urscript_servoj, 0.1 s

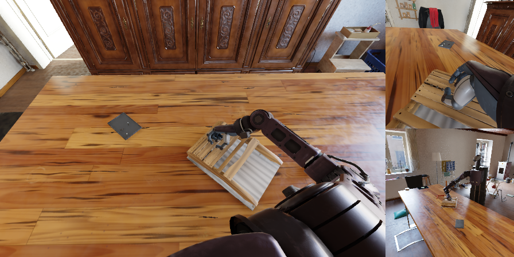R joints -4 52 -5 100 91 -60 -13, 392 -243 88, -22 49 -84, 91 40 0, 5, tips 15 27 90, 15 52 91, 6 36 62, -8 34 56, -18 33 51. Torso joints 697. Base. Head -24 53. Camera 118 -33 650, 55 -24 -80, -41 -91 0
servoj([-0.0654, 0.9078, -0.0797, 1.7504, 1.5839, -1.0493, -0.2274])
rq_move(240)
set_thumb([0.015, 0.027, 0.090])
set_index([0.015, 0.052, 0.091])
set_middle([0.006, 0.036, 0.062])
set_ring([-0.008, 0.034, 0.056])
set_little([-0.018, 0.033, 0.051])
set_torso([0.697])
set_base([0.000, 0.000, 0.0000])
set_head([-0.4190, 0.9263])

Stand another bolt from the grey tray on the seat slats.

servoj([-0.0743, 0.9416, -0.0877, 1.8142, 1.4922, -1.0222, -0.1798])
set_middle([0.006, 0.036, 0.061])
set_little([-0.017, 0.033, 0.050])
set_base([0.000, 0.000, -0.0001])
